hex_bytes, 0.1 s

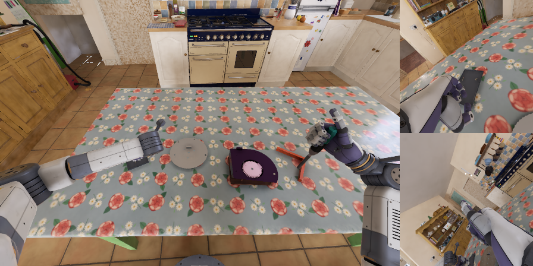R 316 319 295, -98 -17 -3, 0 -19 98, 0, tips 67 94 79, 21 43 76, 5 40 73, -11 37 69, -28 40 69. L -242 577 409, 7 97 22, 95 0 -32, 5, tips 18 -33 107, 18 -61 108, 6 -44 74, -10 -40 66, -21 -39 60. Base. Camera 1392, 0 73 68, 100 0 0

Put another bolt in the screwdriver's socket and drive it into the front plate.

800800800800800800FFF8008008008008008008008008008008008008008008007B675084982E7CC71BF27800800800800800800800800800800800800800800800800800800
